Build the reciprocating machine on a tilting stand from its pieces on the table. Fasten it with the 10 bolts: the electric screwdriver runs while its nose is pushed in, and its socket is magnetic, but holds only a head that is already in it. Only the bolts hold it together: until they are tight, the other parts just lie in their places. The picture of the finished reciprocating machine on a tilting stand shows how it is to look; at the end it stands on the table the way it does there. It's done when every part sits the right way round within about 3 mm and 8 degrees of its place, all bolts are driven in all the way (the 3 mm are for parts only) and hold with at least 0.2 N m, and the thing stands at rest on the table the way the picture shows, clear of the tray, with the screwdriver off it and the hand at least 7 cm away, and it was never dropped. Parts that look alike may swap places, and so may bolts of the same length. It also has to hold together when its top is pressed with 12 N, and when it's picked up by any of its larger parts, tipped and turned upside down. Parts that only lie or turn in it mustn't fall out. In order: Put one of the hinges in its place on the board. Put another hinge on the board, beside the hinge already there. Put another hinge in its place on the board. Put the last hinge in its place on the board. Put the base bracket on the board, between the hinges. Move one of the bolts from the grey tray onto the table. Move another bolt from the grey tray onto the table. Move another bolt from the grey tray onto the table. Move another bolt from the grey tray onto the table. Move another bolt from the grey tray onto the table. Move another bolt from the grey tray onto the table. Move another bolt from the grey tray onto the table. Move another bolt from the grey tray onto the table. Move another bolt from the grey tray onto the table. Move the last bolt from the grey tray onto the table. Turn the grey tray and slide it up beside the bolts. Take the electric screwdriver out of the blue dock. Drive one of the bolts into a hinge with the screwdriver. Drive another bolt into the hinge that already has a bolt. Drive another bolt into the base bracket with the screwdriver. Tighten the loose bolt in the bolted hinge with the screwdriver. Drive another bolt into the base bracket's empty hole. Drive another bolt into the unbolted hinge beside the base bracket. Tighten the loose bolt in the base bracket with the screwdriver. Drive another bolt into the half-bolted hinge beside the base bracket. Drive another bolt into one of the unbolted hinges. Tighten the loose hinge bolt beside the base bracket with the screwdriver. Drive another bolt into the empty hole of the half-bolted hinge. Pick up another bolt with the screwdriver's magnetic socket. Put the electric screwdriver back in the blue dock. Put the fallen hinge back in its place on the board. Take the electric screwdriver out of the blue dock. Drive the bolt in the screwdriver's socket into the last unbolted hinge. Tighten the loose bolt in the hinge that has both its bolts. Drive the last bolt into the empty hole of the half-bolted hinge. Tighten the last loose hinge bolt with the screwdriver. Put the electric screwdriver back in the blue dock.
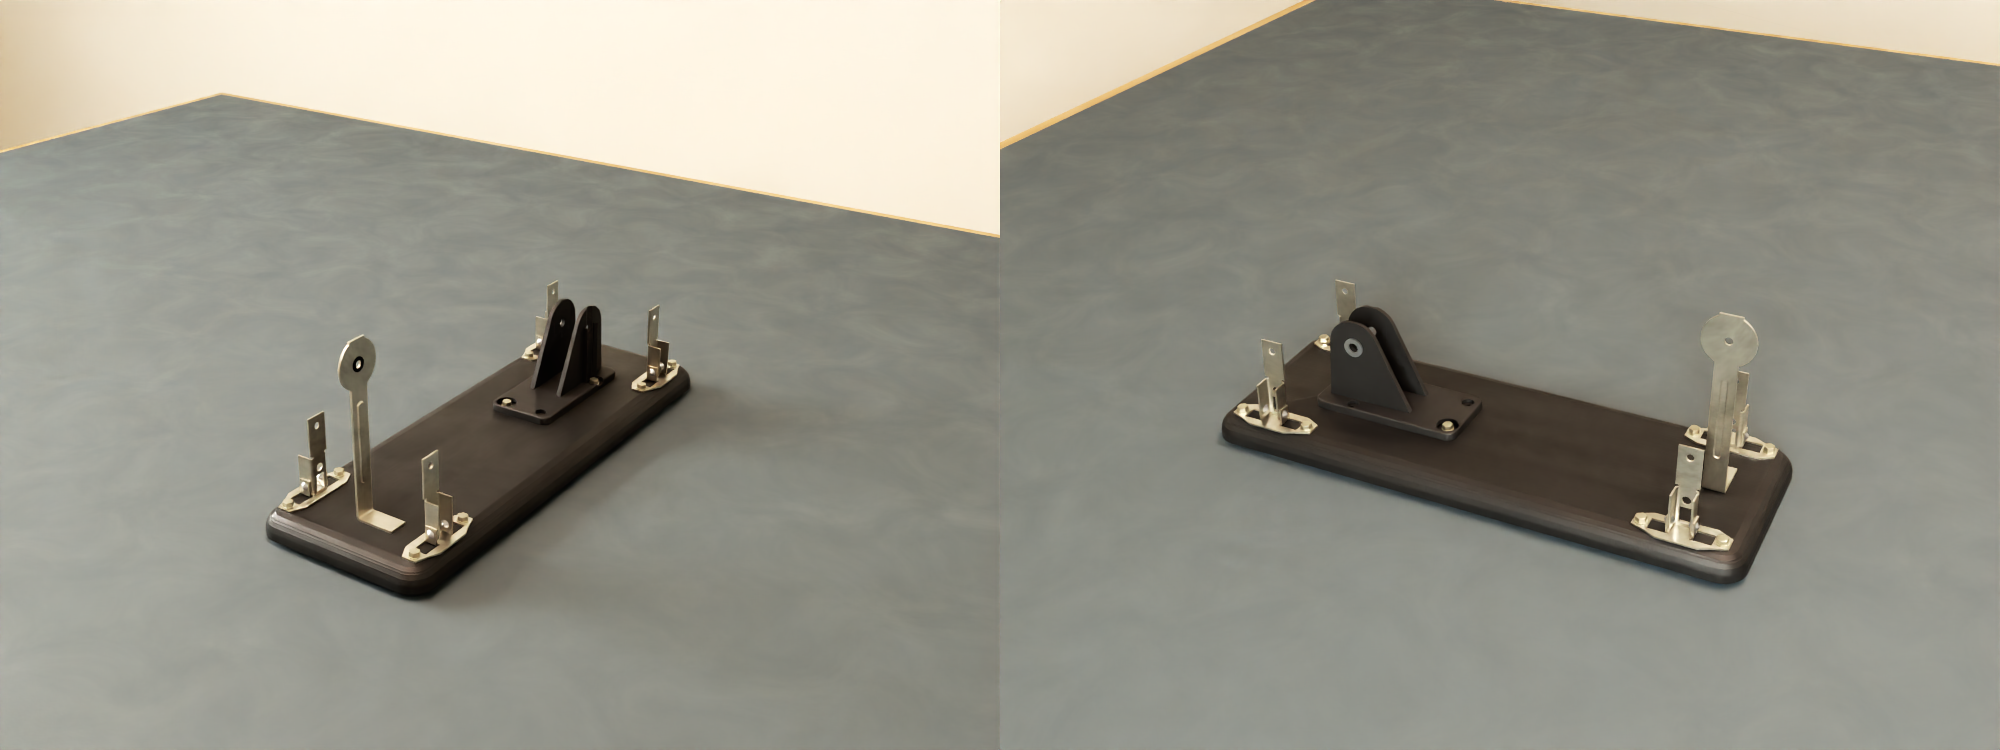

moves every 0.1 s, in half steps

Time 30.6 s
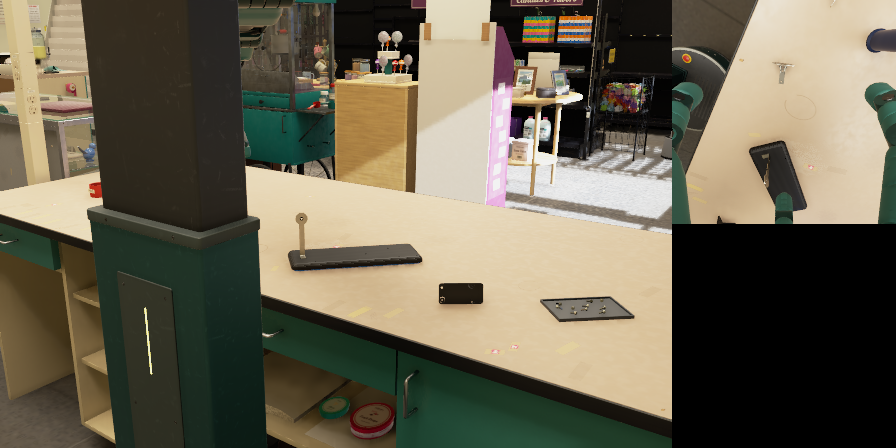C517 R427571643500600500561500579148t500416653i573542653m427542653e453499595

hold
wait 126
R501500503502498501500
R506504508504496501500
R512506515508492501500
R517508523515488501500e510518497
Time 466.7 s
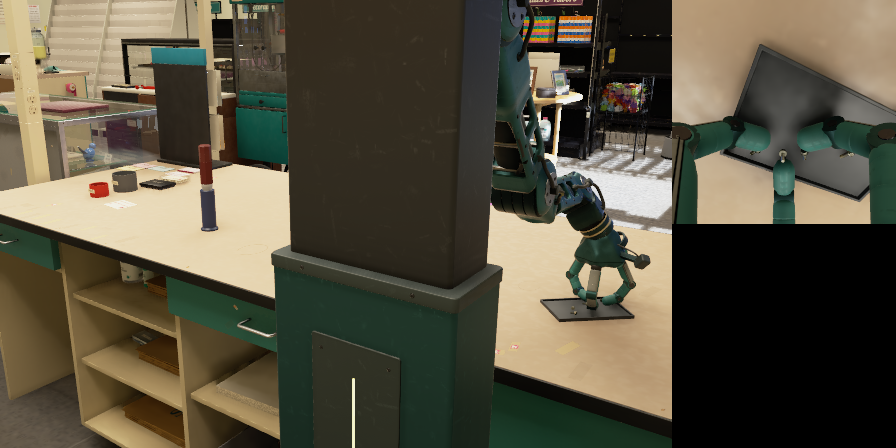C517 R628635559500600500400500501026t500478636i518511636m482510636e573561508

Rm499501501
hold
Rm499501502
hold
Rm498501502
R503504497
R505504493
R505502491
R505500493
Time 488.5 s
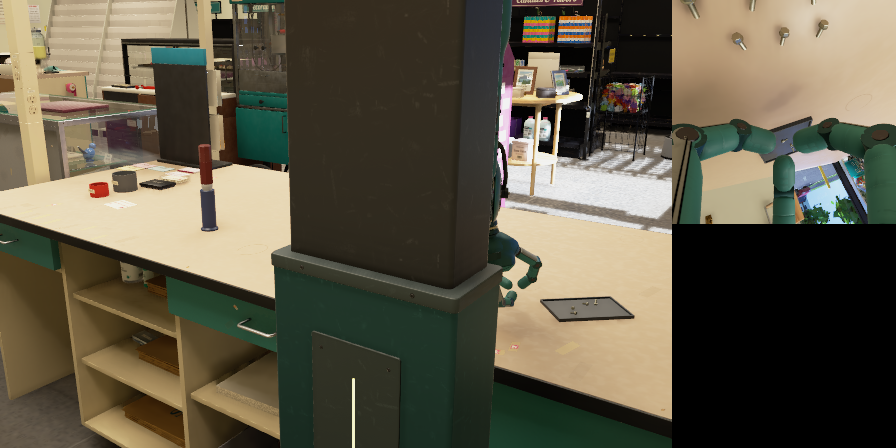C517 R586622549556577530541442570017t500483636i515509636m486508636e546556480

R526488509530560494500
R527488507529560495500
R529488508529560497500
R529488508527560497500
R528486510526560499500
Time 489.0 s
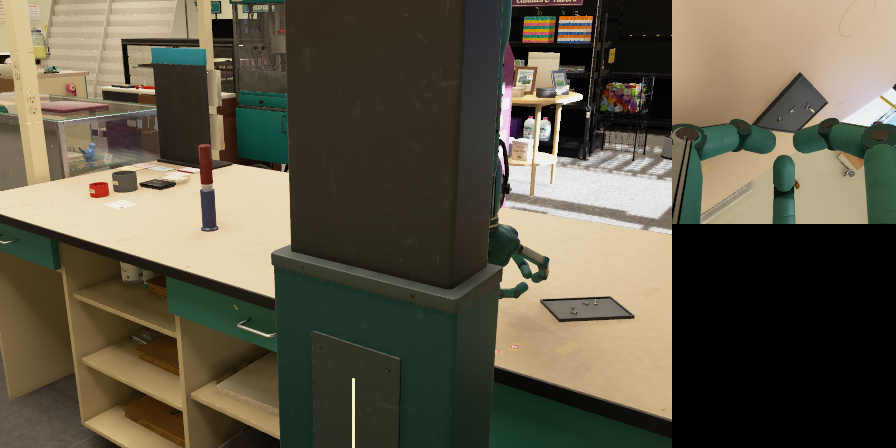C517 R594618551571569512566428522017t500483636i515509636m486508636e547555484

R528486510527562501500
R528486510528562504500
R529486508528560504500
R531486509528560506500
R531486509527560507500
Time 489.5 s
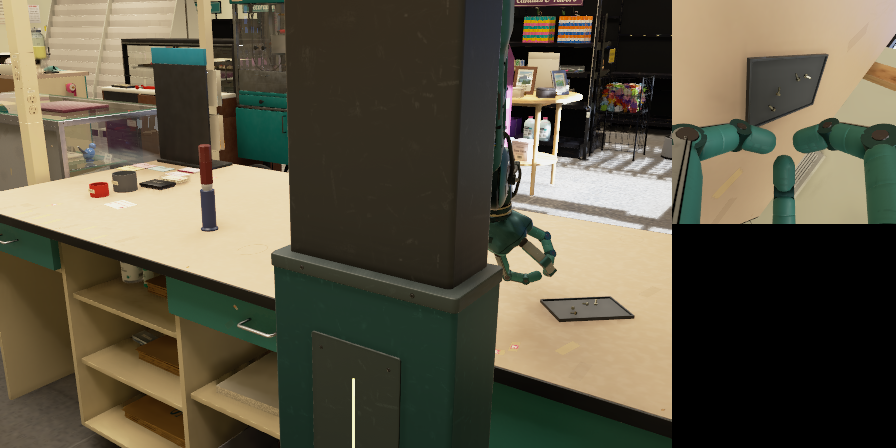C517 R602615553569572489565432465017t500483636i515509636m486508636e551553490

R530484511527560507500
R531484509526560509500
R531484509528558512500
R531484509529558513500
R533484508529558514500
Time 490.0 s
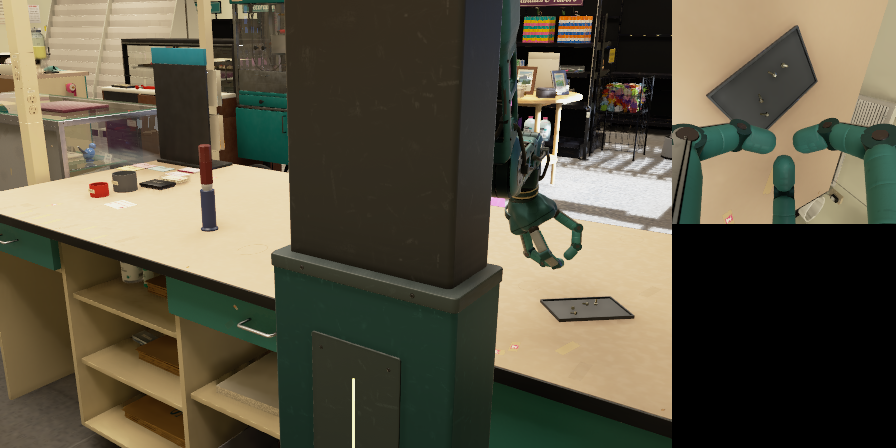C517 R609611555550583475538453420017t500483636i515509636m486508636e557551496

R533484508528558516500
R531484507528556516500
R532486505530556517500
R532484505531556520500
R532484505531554521500
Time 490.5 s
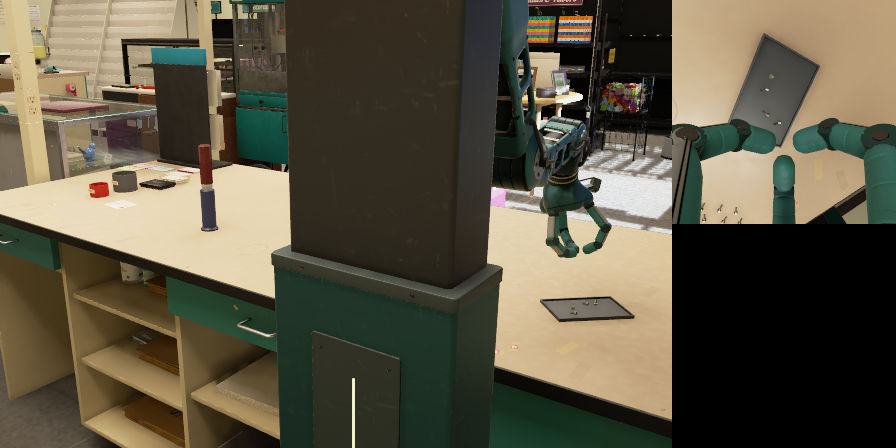C517 R617607557521596480495481402017t500483636i515509636m486508636e564548497

R532486505531552521500
R532486505531550521500
R526488505527544518500
R518492502521532514500
R509496499512518508500
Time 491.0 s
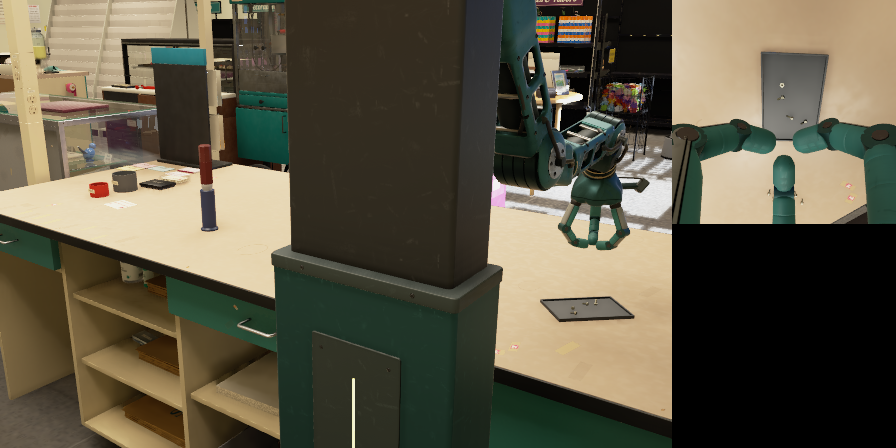C517 R623604558501600498461499408017t500483636i515509636m486508636e570547495

R503498499505508504500
R500500500
hold
hold
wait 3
R500504500
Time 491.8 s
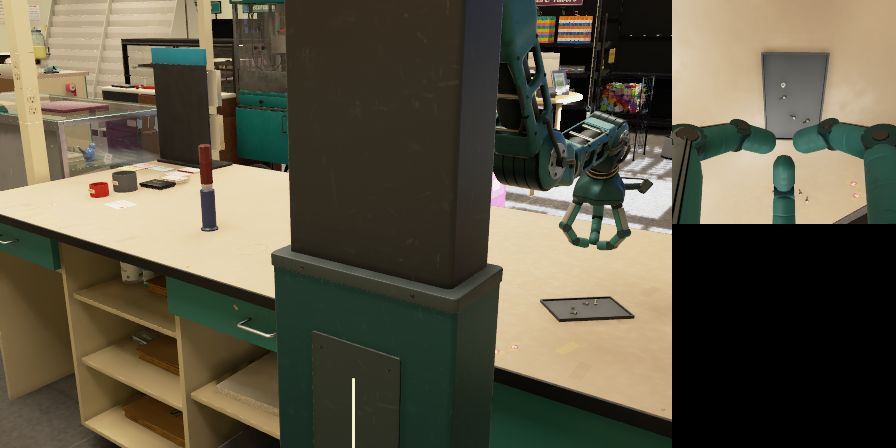C517 R624604558499600501458500409017t500483636i515509636m486508636e571547495

R500514500e500514500
R500530500e500534500
R500546500e500548500
R500552500e500554500
R500548500e500552500
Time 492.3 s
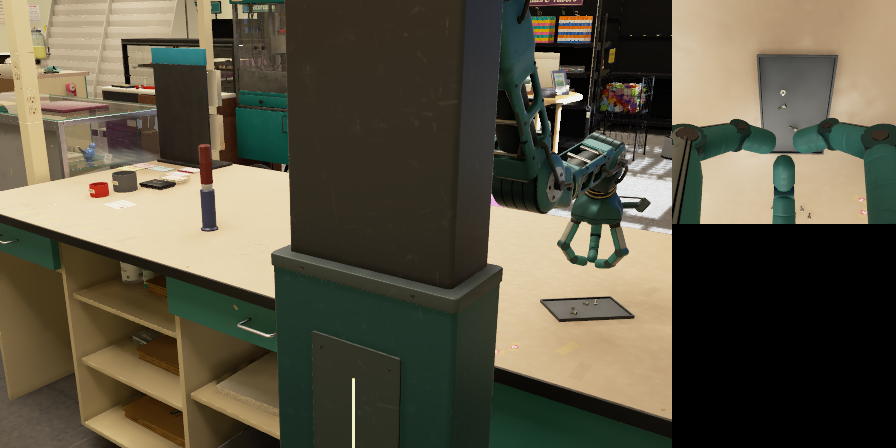C517 R624615558499600500458500409017t500483636i515509636m486508636e571556495

R500538500e500544500
R500522500
hold
hold
hold
hold
